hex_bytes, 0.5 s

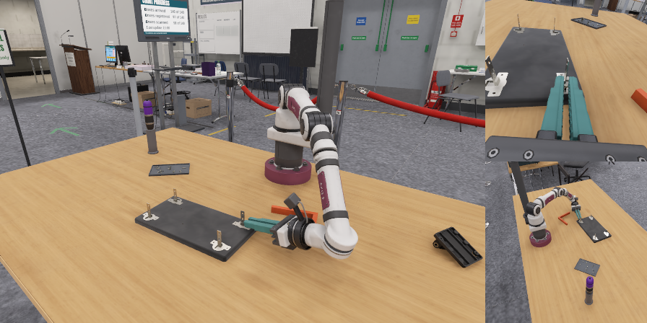R 20 439 661, -71 26 65, 67 -3 74, 6. Camera 1232, 0 38 93, 100 0 0

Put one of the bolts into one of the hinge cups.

7BC7FD811805813815FFC
